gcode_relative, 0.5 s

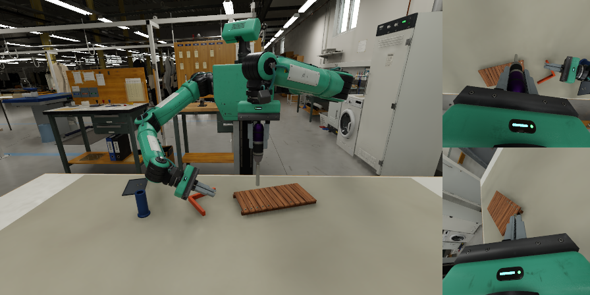R 668 -60 107, -12 89 -44, 80 -17 -57, 2. L 719 101 313, 0 0 -100, -2 -100 0, 29. Base. Camera 1316 118 515, -92 -20 -33, -19 98 -4

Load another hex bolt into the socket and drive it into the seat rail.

T1 G91 G1 X39.3 Y102.4 Z11.3 A15.2 B-28.4 C-0.8 S2.8
T2 G91 G1 X0.0 Y0.8 Z-1.2 A0.0 B0.0 C0.0 S0.3
